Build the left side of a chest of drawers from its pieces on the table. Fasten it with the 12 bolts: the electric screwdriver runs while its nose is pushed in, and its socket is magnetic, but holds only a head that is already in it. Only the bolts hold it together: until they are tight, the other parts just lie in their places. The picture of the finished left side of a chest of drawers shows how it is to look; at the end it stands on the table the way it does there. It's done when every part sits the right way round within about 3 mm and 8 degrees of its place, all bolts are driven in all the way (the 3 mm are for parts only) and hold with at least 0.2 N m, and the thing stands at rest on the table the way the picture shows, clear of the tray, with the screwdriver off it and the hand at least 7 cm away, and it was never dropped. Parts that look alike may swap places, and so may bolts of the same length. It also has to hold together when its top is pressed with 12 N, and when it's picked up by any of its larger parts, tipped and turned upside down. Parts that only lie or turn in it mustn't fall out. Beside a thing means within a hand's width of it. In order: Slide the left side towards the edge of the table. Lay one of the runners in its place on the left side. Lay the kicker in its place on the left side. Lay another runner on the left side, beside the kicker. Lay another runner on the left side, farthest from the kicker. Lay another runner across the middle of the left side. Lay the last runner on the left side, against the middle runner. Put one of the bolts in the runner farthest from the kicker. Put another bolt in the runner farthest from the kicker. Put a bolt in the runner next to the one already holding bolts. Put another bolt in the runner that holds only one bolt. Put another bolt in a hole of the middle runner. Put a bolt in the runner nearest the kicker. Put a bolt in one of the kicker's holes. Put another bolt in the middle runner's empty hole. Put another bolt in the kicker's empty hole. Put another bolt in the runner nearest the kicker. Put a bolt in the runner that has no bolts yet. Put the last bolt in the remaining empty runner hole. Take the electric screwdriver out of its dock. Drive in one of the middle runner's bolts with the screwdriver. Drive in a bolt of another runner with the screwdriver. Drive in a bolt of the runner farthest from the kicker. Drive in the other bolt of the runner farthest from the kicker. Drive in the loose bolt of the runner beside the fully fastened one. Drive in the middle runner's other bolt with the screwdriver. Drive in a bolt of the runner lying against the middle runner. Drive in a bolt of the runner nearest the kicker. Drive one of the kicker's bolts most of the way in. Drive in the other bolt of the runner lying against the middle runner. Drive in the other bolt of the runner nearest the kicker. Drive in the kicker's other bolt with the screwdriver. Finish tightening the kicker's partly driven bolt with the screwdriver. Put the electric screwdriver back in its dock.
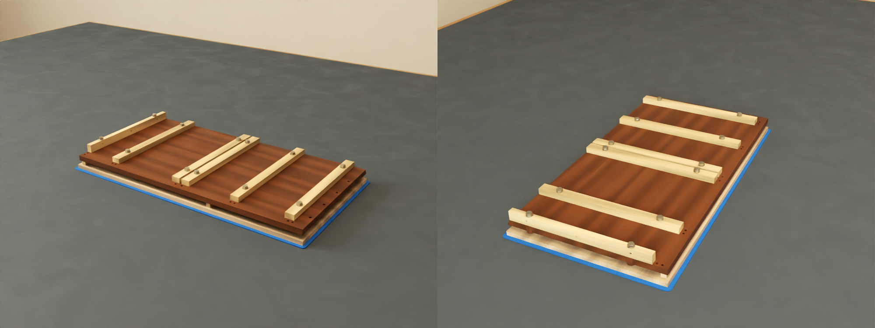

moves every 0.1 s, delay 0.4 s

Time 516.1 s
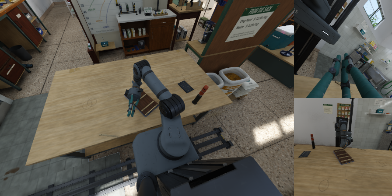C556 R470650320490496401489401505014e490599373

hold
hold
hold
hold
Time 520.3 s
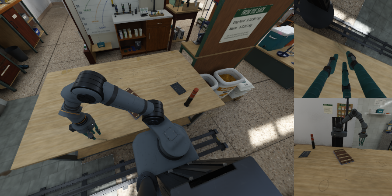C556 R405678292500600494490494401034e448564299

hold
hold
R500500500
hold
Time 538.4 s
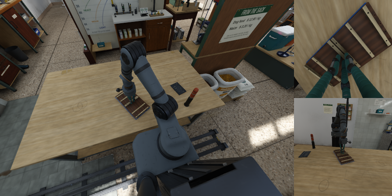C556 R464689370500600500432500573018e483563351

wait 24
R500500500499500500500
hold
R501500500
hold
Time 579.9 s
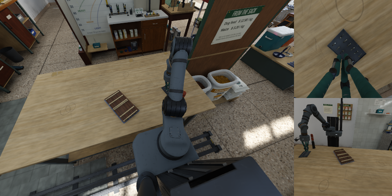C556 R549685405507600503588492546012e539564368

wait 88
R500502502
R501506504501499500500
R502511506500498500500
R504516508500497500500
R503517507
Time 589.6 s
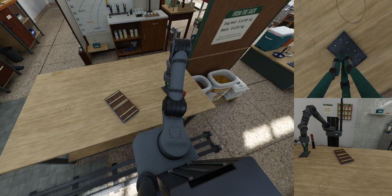C556 R550691408507600504587492549012e540569372

hold
hold
hold
hold
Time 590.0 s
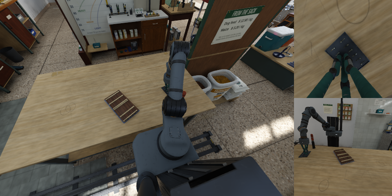C556 R550694408507600504587492549012e540571373

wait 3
R500501500
R500503500
R500504500
R500504500
R500504500
R500504500
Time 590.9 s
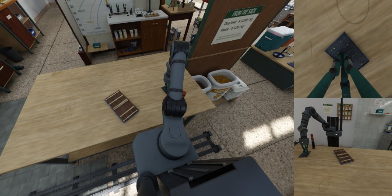C556 R550694408507600504587492549012e540571373

R500504500
R500500500
hold
hold
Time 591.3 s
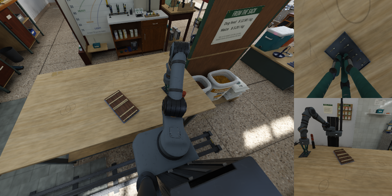C556 R550695408507600504587492549012e540572374

hold
hold
hold
hold
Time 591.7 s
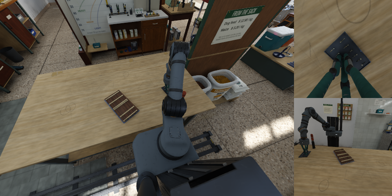C556 R550695408507600504587492549012e540572374

hold
hold
hold
R499500500500500500488
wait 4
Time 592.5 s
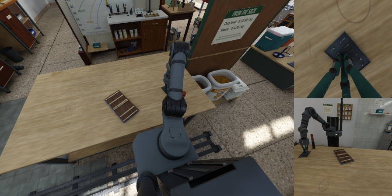C556 R550695408507600504587492549009e540572374

hold
hold
hold
hold
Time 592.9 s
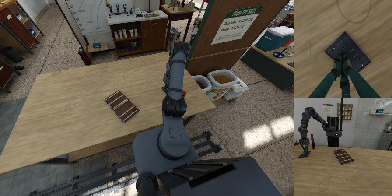C556 R550695408507600504587492549005e540572374

hold
hold
hold
hold
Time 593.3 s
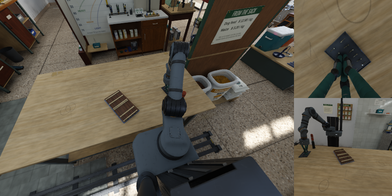C556 R550695408507600504587492549004e540572374

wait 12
R500499500
R499493500
R495485500500499500500
R484480499500495500500
R471479498499489501500
R461482499498478501500
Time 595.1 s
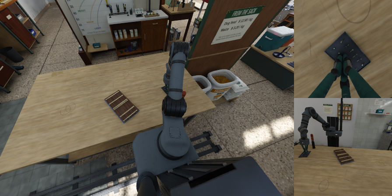C556 R550694408507600504587492549004e540571373

R458487499497467503500
R456491499497462505500
R456493499498460506500
R456495499499461508500
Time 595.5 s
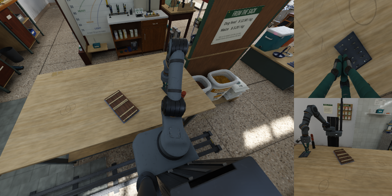C556 R536685408505600504572493569004e533565369

R456496499500461509500
R456496499502461511500
R455496499503462513500
R454496499504462515500
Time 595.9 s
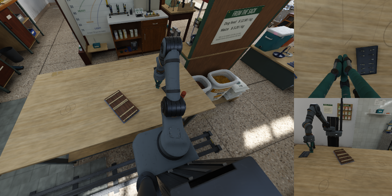C556 R520682407496600502529499596004e526564368

R452497500505463516500
R452498500507464518500
R453498500509466520500
R453497500511468523500
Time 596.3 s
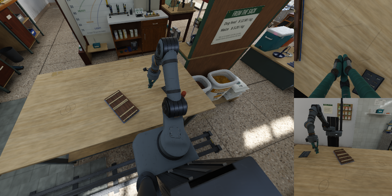C556 R500681407480598499473496596004e523565368

R453496500512469525500
R452497500514471527500e507530510
R451498500515474528500
R450499499517478530500
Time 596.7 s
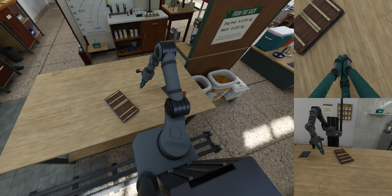C556 R479680406456590494433472569004e522571371

R450499499517481531500
R451501499518484532500
R452503499517487531500
R456508499514492526500e488563502
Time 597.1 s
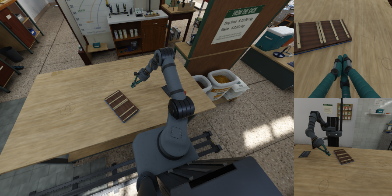C556 R458678405428569488431434530004e523584376

R462512500509496519500
R474514500505499511500
R486515501
R495511501
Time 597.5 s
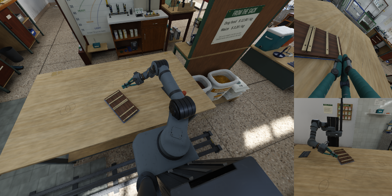C556 R437678404409538483462408499004e518608379

R499505501
hold
hold
hold
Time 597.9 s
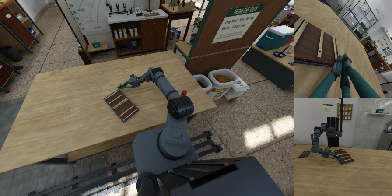C556 R430682404406529483471404495004e514619379

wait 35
R499500499
R497500497
R494501494
R493502492
R493503491
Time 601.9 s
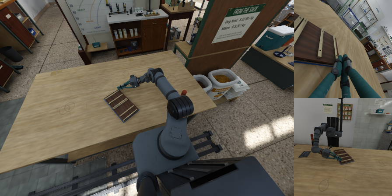C556 R430683404406529483471404495004e514618378

R493504491
R495505494
R497505497
hold
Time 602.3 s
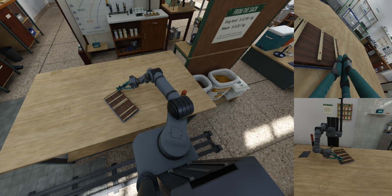C556 R427683401406529483471404495004e512617377

hold
R500500500
hold
hold
